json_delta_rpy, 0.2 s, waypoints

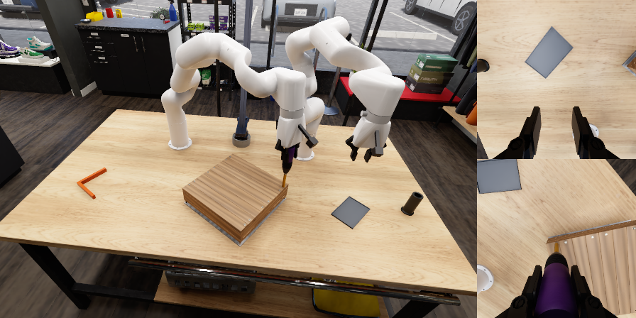R 415 207 263, 9 10 -99, 69 -73 -1, 36. L 378 469 258, 0 0 -100, 0 -100 0, 40. Camera 1147 87 807, -78 -7 -63, -11 99 3

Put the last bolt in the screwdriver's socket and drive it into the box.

{"right": {"position": {"x": -0.6, "y": -1.0, "z": -7.5}, "rotation": {"roll": -0.4, "pitch": 0.2, "yaw": 0.0}, "grip": 0.00}, "left": {"position": {"x": 0.1, "y": -0.1, "z": -0.2}}}
